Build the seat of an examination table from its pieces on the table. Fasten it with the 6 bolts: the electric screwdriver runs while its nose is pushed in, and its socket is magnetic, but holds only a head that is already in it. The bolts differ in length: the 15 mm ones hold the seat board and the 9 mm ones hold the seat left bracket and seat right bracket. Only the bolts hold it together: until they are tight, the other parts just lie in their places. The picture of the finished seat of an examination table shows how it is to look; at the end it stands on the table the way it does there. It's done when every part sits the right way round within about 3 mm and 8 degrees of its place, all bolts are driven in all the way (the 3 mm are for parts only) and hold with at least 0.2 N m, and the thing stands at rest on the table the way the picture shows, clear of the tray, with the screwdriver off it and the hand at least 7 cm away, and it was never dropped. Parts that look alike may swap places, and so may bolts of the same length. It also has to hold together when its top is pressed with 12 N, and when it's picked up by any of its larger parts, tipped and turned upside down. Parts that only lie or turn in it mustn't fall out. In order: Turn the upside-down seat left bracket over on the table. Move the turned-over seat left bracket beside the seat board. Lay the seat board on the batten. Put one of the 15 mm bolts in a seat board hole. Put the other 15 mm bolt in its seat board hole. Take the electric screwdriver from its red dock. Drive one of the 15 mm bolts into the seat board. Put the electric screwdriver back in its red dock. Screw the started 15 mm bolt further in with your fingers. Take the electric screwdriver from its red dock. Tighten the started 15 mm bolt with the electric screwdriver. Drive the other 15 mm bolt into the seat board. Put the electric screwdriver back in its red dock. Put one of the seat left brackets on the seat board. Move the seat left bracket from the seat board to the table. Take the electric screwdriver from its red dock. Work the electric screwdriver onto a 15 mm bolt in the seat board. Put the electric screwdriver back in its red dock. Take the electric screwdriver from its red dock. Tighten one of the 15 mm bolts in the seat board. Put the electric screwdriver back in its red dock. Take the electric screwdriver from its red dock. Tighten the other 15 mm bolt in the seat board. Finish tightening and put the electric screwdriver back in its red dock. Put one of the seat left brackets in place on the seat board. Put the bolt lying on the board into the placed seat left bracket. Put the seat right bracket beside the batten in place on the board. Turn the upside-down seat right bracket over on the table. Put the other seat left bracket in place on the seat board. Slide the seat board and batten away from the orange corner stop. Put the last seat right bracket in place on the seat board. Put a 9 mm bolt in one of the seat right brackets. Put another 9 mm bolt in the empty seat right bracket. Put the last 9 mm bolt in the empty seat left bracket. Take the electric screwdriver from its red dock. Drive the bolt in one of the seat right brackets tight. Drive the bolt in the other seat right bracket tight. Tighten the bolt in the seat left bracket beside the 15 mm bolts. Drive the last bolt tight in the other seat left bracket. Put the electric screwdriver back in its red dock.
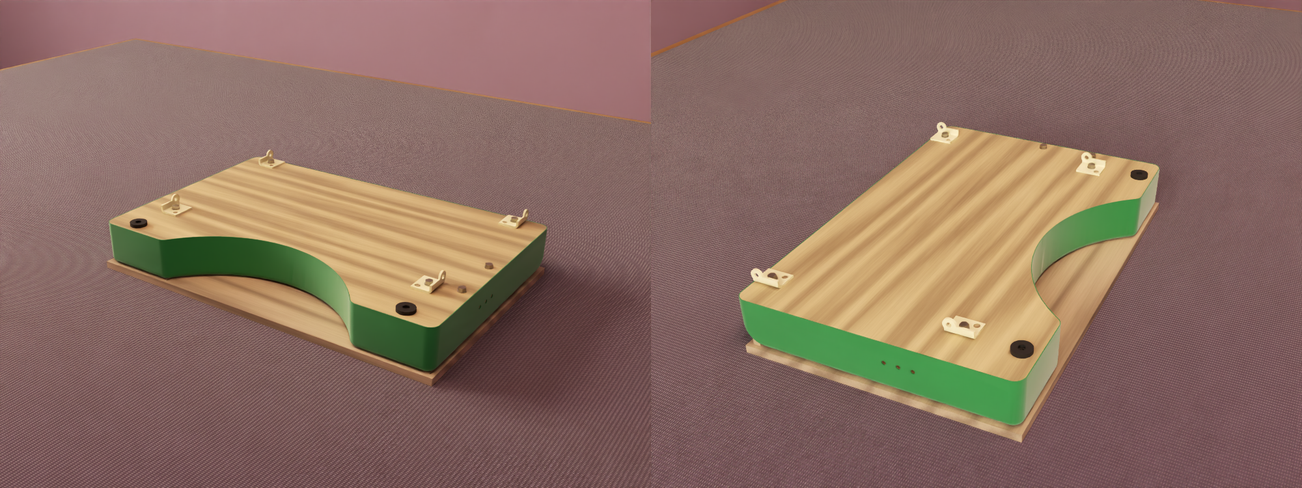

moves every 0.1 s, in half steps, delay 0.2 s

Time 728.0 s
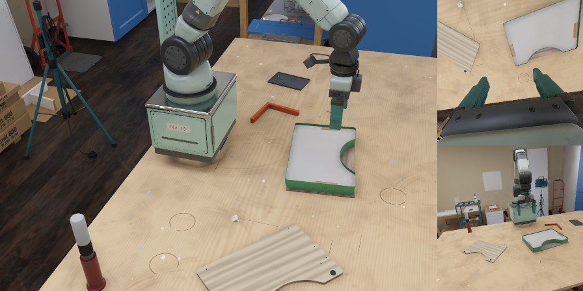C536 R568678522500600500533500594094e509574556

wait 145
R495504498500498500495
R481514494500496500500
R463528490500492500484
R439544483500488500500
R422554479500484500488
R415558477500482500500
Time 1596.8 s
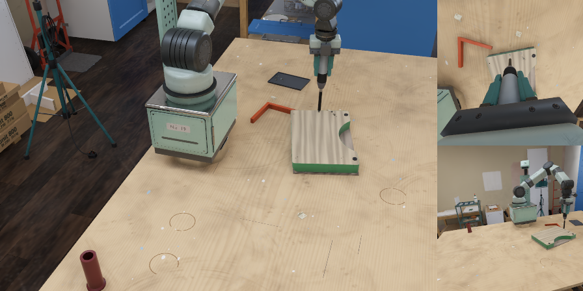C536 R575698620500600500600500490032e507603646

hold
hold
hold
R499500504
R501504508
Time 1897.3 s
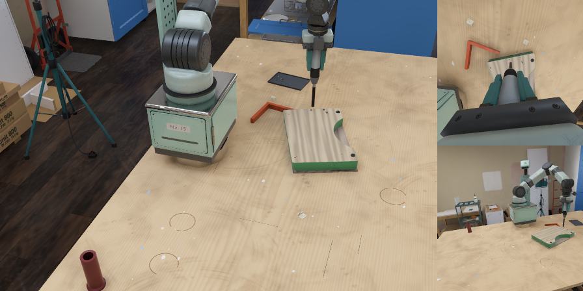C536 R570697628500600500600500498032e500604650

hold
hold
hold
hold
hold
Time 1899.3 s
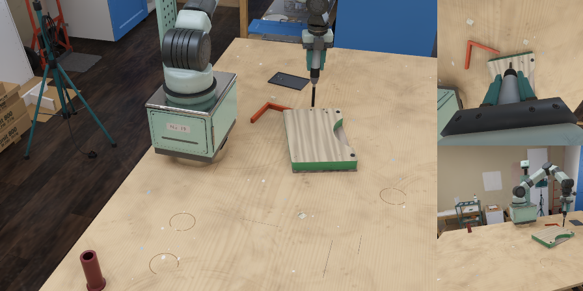C536 R570697628500600500600500498032e500604650

hold
hold
hold
hold
hold
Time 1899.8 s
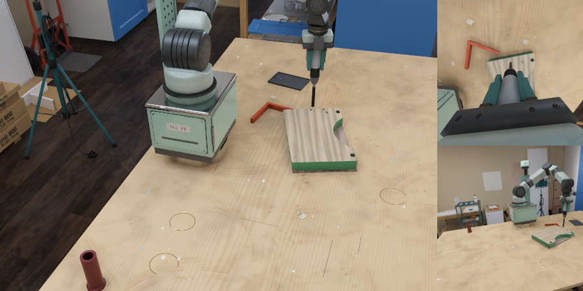C536 R570697628500600500600500498032e500604650

hold
hold
hold
hold
hold
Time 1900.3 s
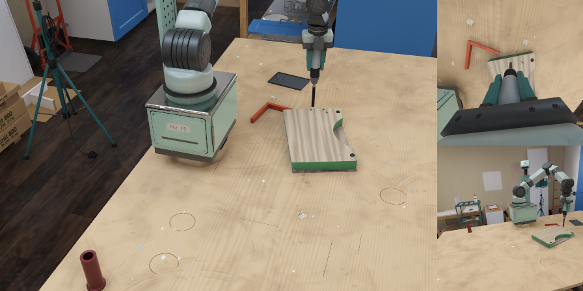C536 R570697628500600500600500498032e500604650

hold
hold
hold
hold
hold
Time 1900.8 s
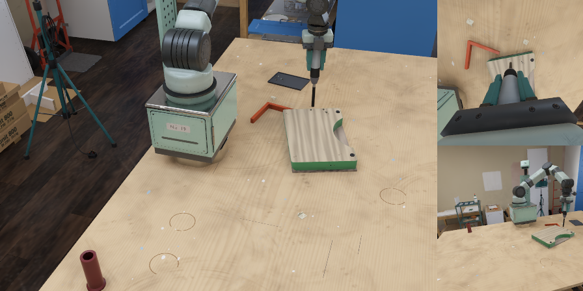C536 R570697628500600500600500498032e500604650

hold
hold
hold
hold
hold
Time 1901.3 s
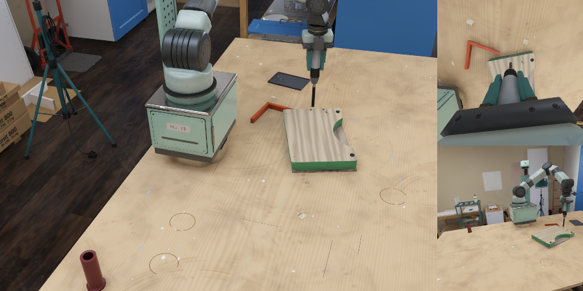C536 R570697628500600500600500498032e500604650

hold
hold
hold
hold
hold
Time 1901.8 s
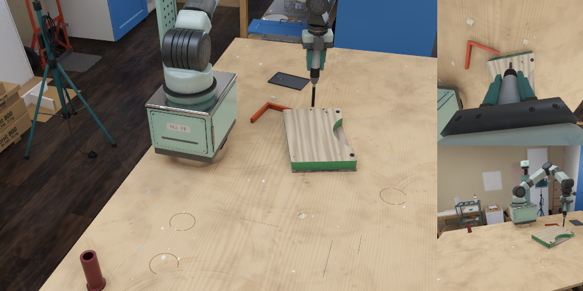C536 R570697628500600500600500498032e500604650

hold
hold
hold
hold
hold
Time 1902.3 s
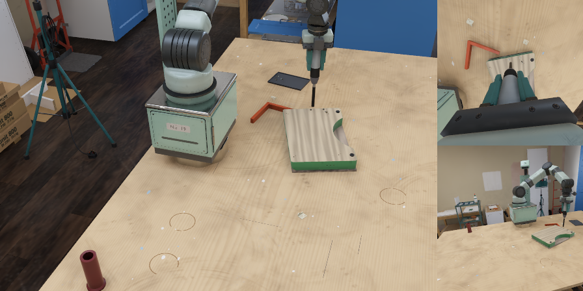C536 R570697628500600500600500498032e500604650

hold
hold
hold
hold
hold
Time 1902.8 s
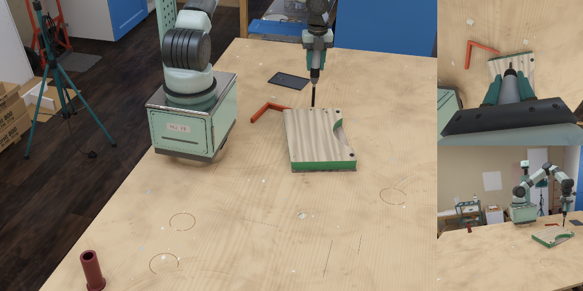C536 R570697628500600500600500498032e500604650

R499488496
R493468492500502500500
R476460473500506500500e476474492
R453470444500512500500
R434480421500516500500
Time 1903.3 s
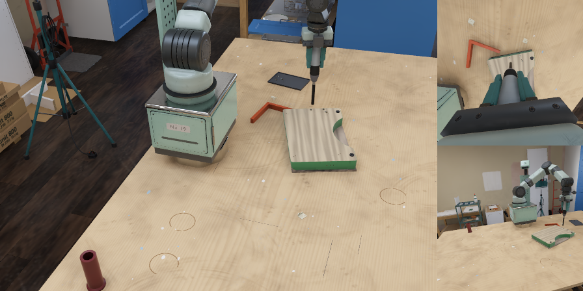C536 R568692626500600500600500496032e497601649

R427488413501518502500e475460477
R428492411499520503500
R430492404499522503500
R436490402501522502500e501468468
R444490395500522500500
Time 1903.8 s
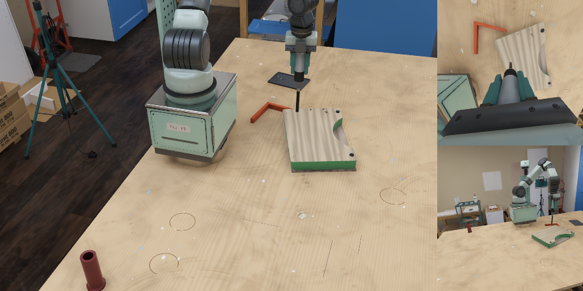C536 R551689604500600501598500480032e492591643

R453490391500522500500
R460492393501520502500
R465492389501520502500e552482448
R470492385498520501500
R472492391498518501500
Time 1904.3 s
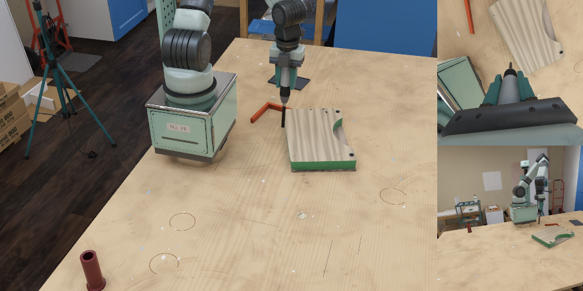C536 R538687576500600502592501462032e500583631

R470492392500516500500
R462492397500516500500
R449492397500516500500e542486421
R439492405500514500500
R431492408498514501500
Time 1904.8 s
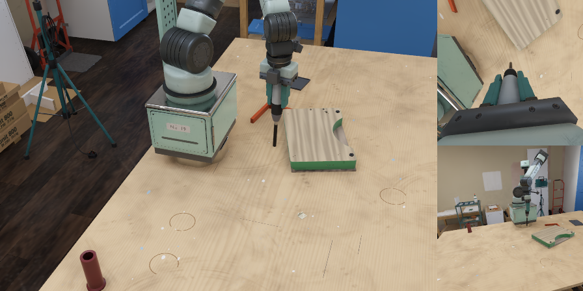C536 R529686549500600502585501448032e512579612

R426492410498514501500
R422492417500512500500
R417494421500512500500
R410494426500514500500e500490411
R403494435501516502500
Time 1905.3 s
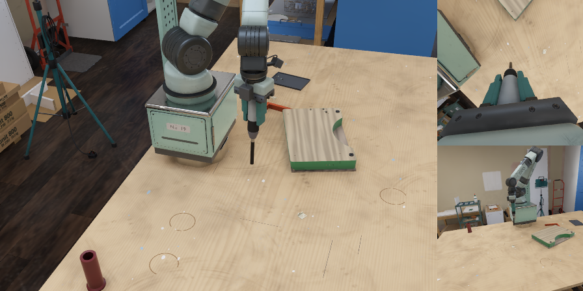C536 R509684527501600503579501438032e515574589

R400492444501516502500
R397490454500518500500
R394490459498518501500
R394490457498520501500
R398490451500520500500
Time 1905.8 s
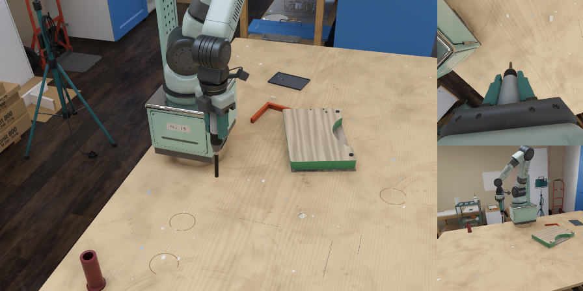C536 R483682514501600503568501427032e510572568

R403490441500520500500e478512408
R406490431500520500500
R413492427500520500500
R419490427500520500500
R420490424500520500500
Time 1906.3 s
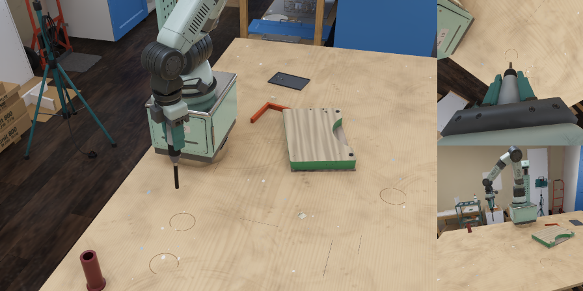C536 R458680498502600503554501416032e503575545

R418492417500520500500e469546405
R418494412500520500500
R422496411498518501500
R424494410497518499500
R422492411497520499500
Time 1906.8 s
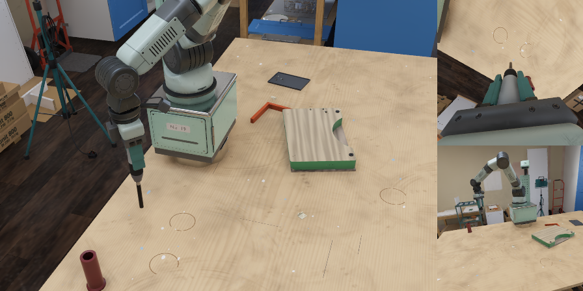C536 R437679477503600503539502408032e494586522

R425492412498520501500e441558429
R427492413498520501500
R434500420500518500500
R443512433497514499500
R459526451497510499500
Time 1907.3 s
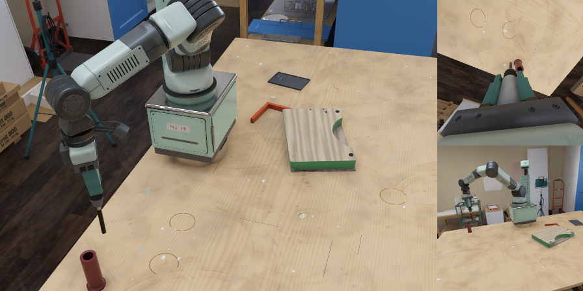C536 R418678455504600502523501403032e477601504

R479530476498506501500
R493524492
R497512499
R500502500
hold
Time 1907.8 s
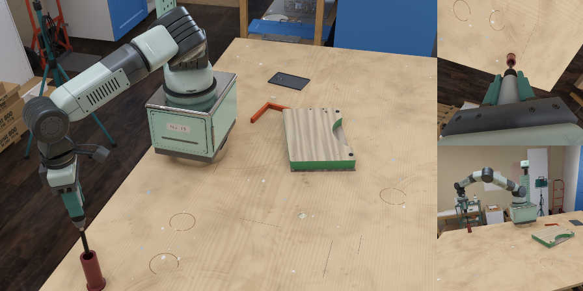C536 R412684449505600501518500402032e470608499

hold
hold
hold
hold
hold
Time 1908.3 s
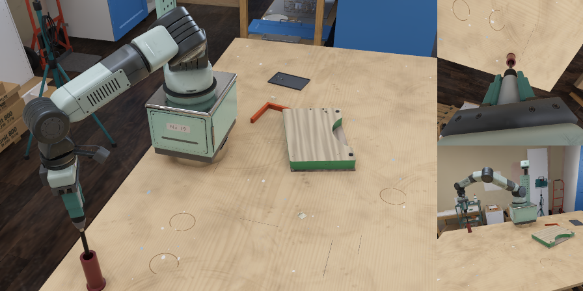C536 R412684449505600501518500402032e471608499

hold
hold
hold
hold
hold
